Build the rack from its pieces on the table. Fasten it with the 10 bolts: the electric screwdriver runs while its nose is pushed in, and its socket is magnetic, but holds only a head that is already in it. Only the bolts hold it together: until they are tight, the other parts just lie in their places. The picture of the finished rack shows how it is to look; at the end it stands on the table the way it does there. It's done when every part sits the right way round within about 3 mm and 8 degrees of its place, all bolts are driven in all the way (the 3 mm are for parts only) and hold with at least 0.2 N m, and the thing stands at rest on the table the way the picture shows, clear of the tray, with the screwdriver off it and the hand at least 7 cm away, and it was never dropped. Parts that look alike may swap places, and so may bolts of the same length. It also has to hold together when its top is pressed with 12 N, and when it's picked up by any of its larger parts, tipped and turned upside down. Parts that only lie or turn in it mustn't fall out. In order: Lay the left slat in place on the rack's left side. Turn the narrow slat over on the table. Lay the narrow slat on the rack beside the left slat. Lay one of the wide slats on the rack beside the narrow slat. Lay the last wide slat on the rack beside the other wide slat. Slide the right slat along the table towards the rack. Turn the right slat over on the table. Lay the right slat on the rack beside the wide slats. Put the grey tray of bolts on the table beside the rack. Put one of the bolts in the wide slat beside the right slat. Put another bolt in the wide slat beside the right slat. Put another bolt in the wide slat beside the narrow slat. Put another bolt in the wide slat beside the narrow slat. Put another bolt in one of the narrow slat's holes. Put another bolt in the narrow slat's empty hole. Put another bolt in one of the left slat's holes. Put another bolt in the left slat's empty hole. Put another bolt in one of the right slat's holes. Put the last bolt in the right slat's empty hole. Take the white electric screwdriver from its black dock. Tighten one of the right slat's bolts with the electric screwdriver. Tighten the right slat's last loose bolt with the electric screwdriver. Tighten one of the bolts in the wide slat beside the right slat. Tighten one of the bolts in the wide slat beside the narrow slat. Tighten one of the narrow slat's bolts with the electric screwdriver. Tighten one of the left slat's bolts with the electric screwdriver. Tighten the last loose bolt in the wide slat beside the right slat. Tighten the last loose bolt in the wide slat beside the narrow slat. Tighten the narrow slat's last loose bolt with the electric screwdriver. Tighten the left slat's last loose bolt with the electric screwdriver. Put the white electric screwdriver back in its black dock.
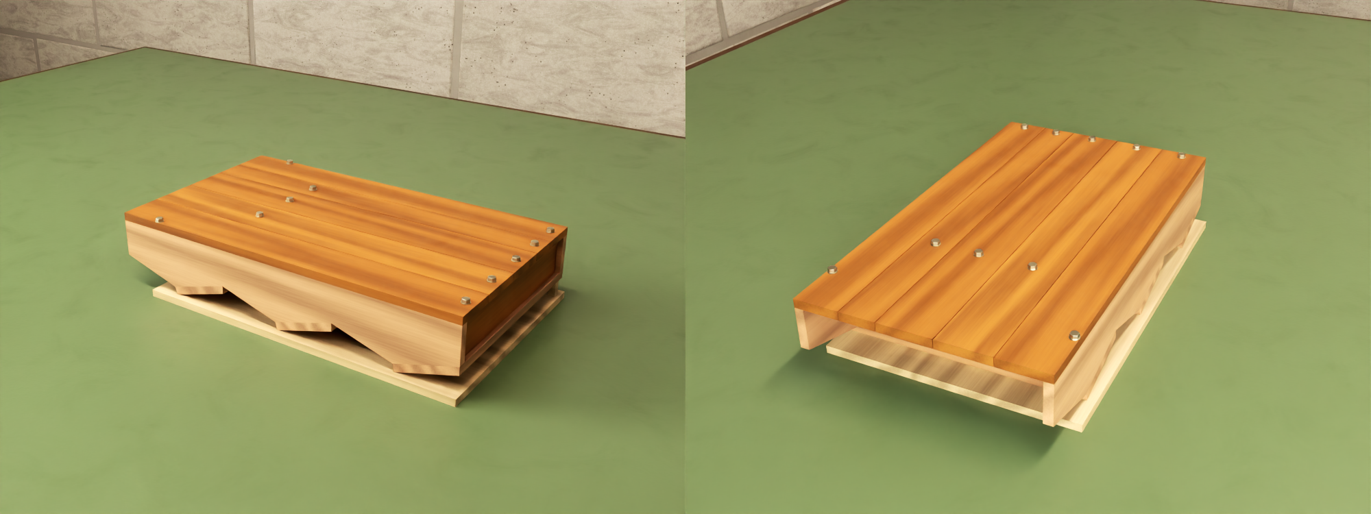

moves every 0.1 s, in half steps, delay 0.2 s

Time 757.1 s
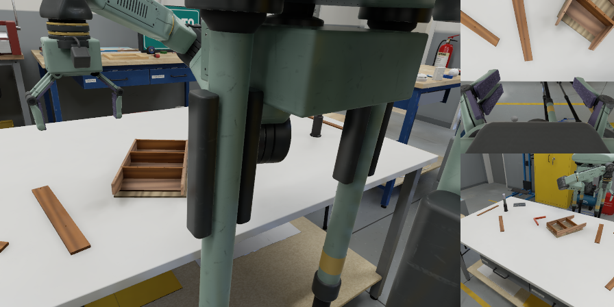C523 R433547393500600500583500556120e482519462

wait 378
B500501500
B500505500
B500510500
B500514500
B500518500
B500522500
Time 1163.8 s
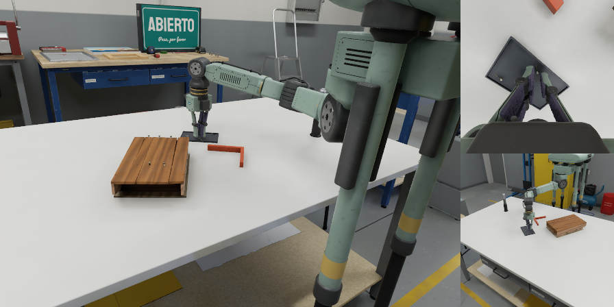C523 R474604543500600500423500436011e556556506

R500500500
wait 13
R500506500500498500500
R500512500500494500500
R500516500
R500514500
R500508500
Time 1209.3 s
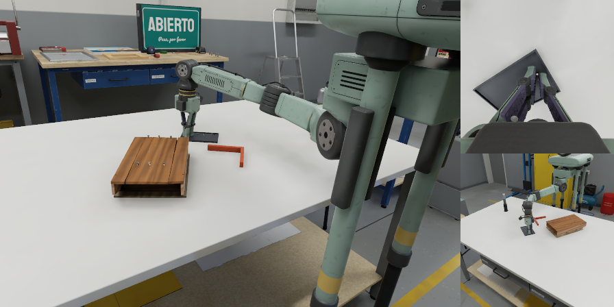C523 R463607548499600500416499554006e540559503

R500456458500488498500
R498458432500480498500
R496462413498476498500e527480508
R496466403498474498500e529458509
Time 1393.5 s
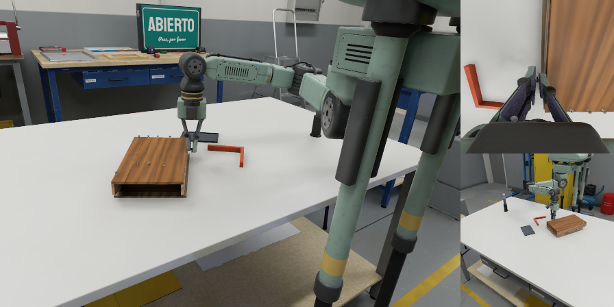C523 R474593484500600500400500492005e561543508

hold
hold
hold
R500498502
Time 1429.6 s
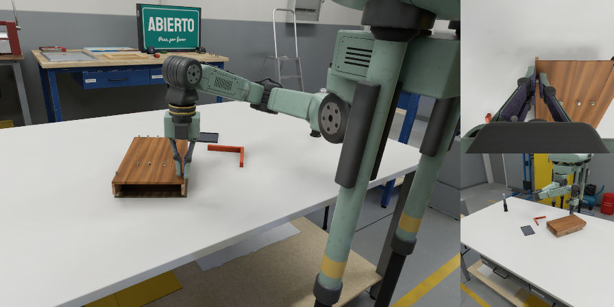C523 R474590435500600500400500492005e532556499

hold
hold
hold
hold
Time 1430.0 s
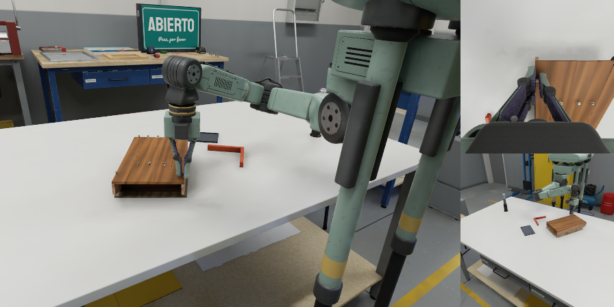C523 R474590435500600500400500492005e532556499

hold
hold
hold
hold
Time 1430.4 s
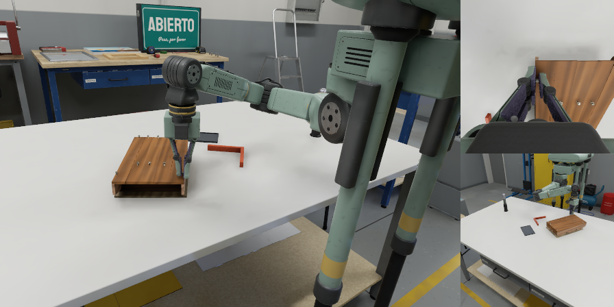C523 R474590435500600500400500492005e532556499

hold
hold
hold
hold
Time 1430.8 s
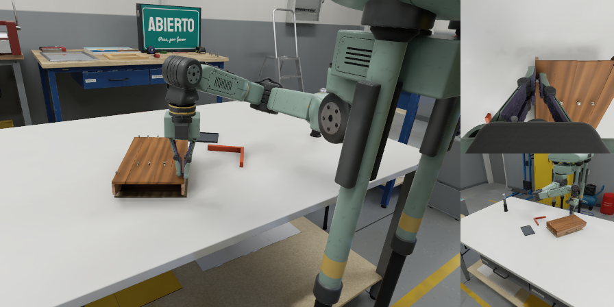C523 R474590435500600500400500492005e532556499

hold
hold
hold
hold
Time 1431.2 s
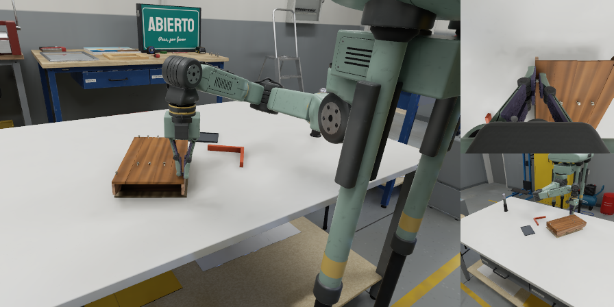C523 R474590435500600500400500492005e532556499

hold
hold
hold
hold
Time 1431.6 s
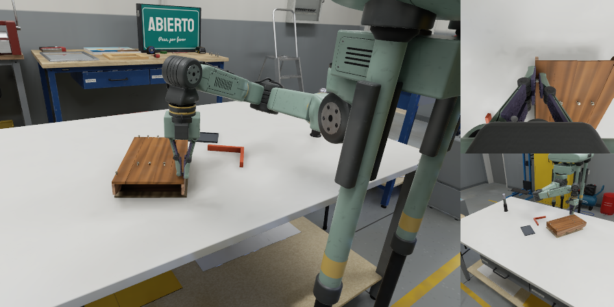C523 R474590435500600500400500492005e532556499

hold
hold
hold
hold
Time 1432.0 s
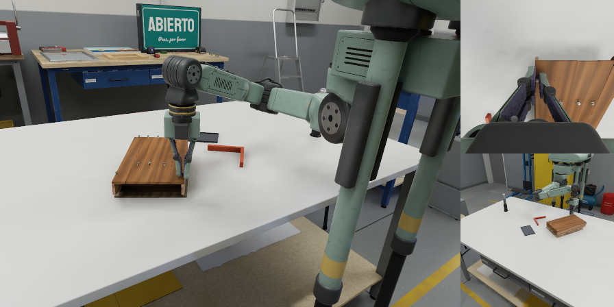C523 R474590435500600500400500492005e532556499

hold
hold
hold
hold
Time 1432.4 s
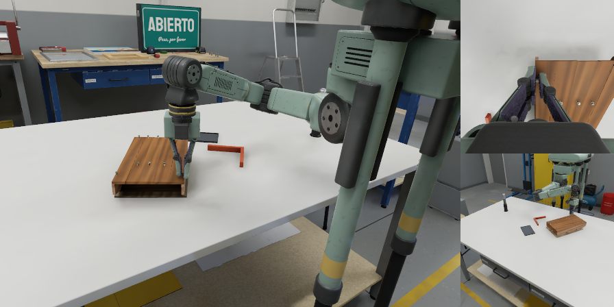C523 R474590435500600500400500492005e532556499

hold
hold
hold
hold
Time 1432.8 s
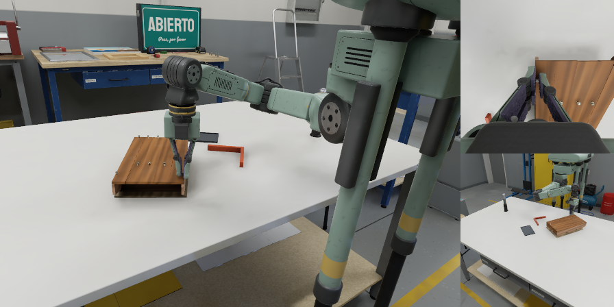C523 R474590435500600500400500492005e532556499

hold
hold
hold
hold
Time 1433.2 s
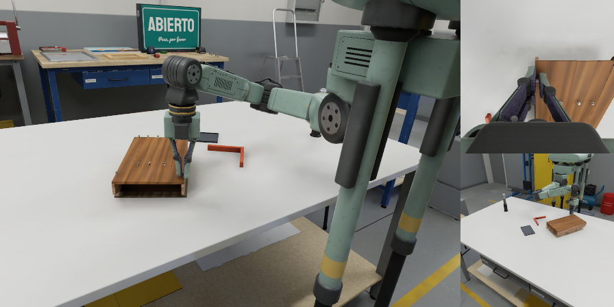C523 R474590435500600500400500492005e532556499

hold
hold
hold
hold
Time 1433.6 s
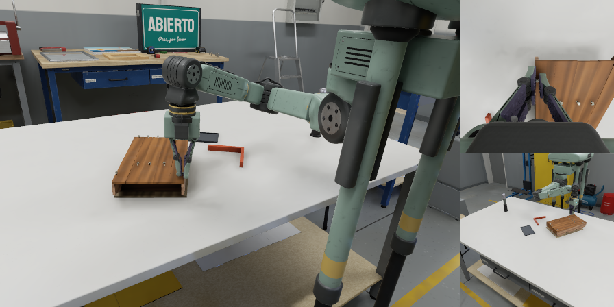C523 R474590435500600500400500492005e532556499

hold
hold
hold
hold
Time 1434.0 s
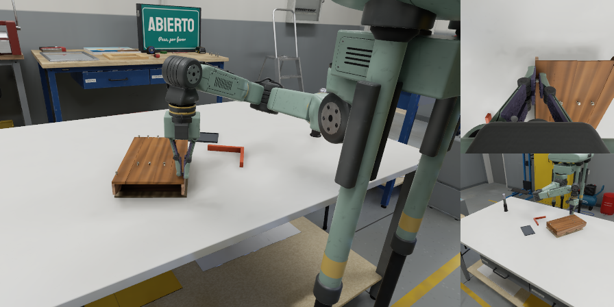C523 R474590435500600500400500492005e532556499

hold
hold
hold
hold
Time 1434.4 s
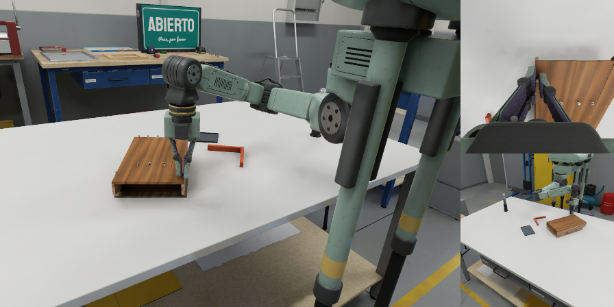C523 R474590435500600500400500492005e532556499

hold
hold
hold
hold
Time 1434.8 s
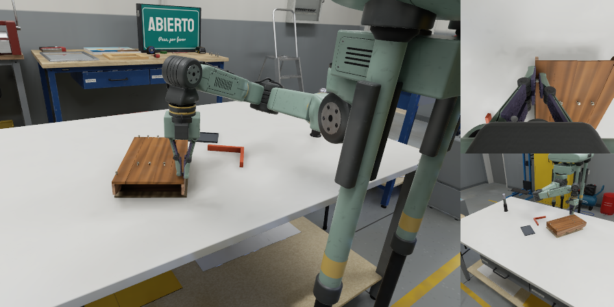C523 R474590435500600500400500492005e532556499

hold
hold
hold
hold
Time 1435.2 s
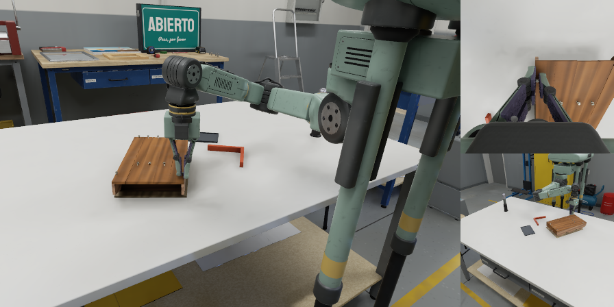C523 R474590435500600500400500492005e532556499

hold
hold
hold
hold
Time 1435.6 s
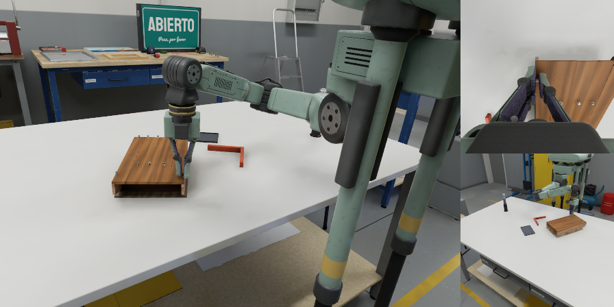C523 R474590435500600500400500492005e532556499

hold
hold
hold
hold
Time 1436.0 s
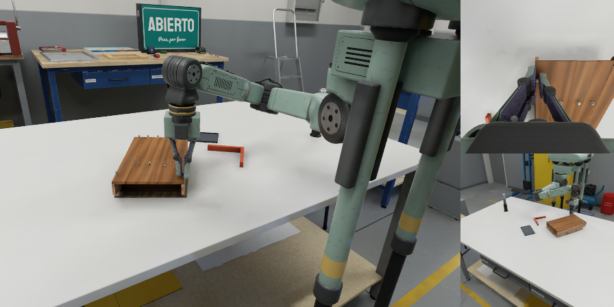C523 R474590435500600500400500492005e532556499

hold
hold
hold
hold
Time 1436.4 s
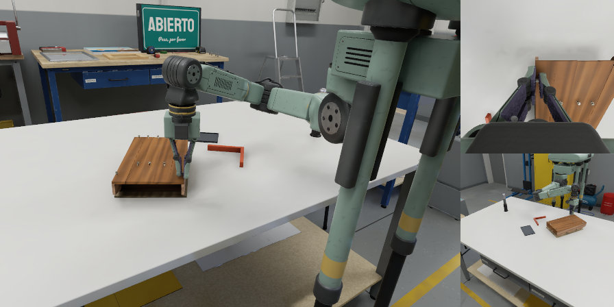C523 R474590435500600500400500492005e532556499

hold
hold
hold
hold
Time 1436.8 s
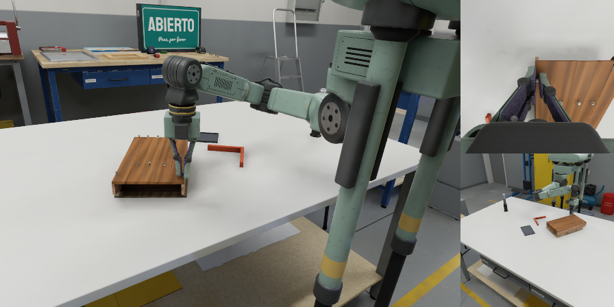C523 R474590435500600500400500492005e532556499

hold
hold
hold
hold
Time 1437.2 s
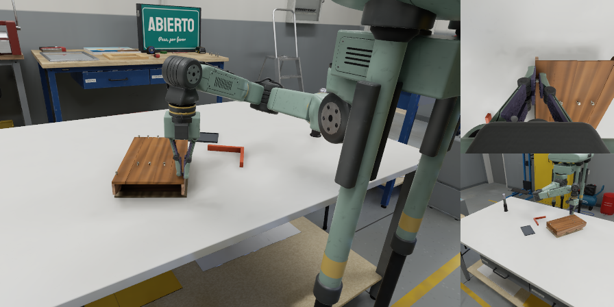C523 R474590435500600500400500492005e532556499

hold
hold
hold
hold
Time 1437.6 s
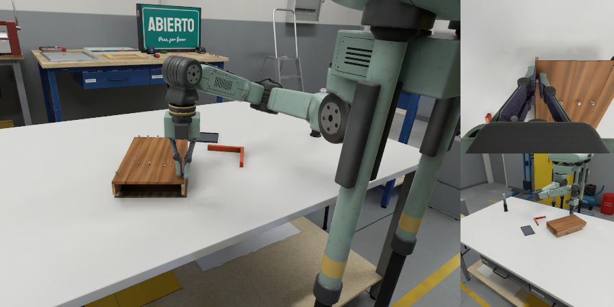C523 R474590435500600500400500492005e532556499

hold
hold
hold
hold
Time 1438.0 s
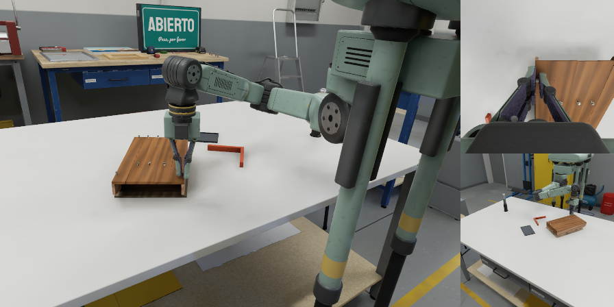C523 R474590435500600500400500492005e532556499

hold
hold
hold
hold
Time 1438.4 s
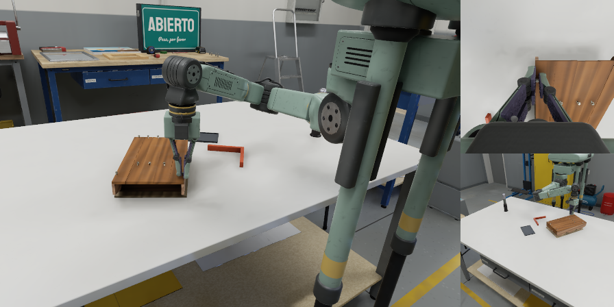C523 R474590435500600500400500492005e532556499

hold
hold
hold
hold
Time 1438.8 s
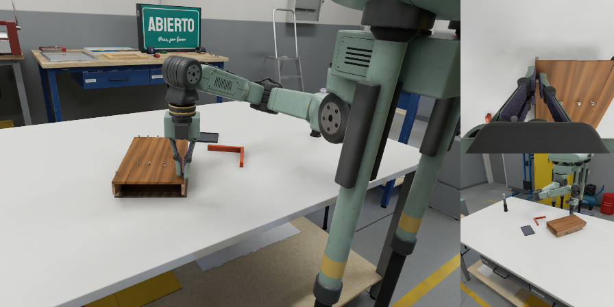C523 R474590435500600500400500492005e532556499

hold
hold
hold
hold
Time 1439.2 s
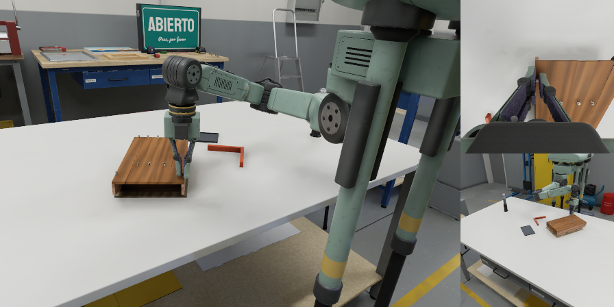C523 R474590435500600500400500492005e532556499

hold
hold
hold
hold
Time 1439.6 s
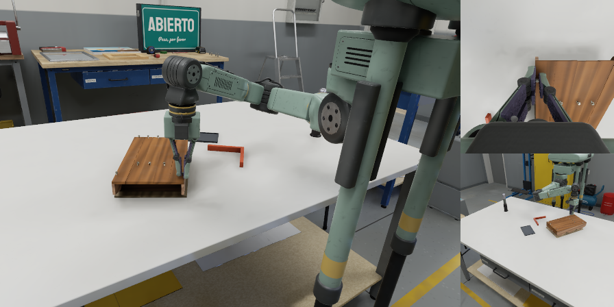C523 R474590435500600500400500492005e532556499

hold
hold
hold
hold
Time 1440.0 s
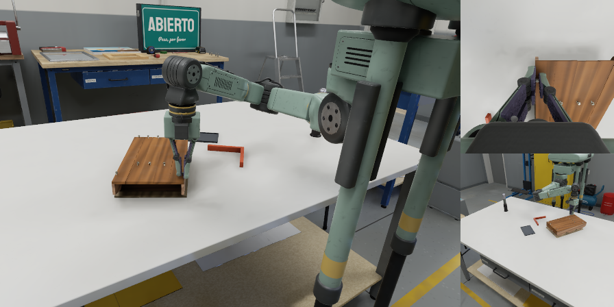C523 R474590435500600500400500492005e532556499

hold
hold
hold
hold
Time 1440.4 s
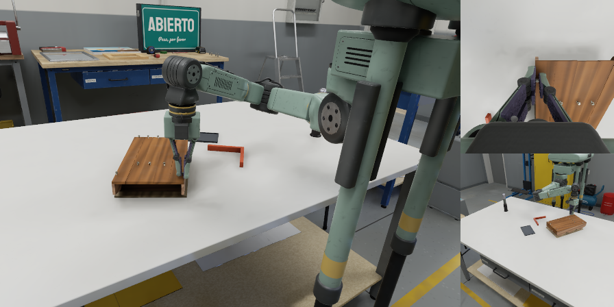C523 R474590435500600500400500492005e532556499

hold
hold
hold
hold
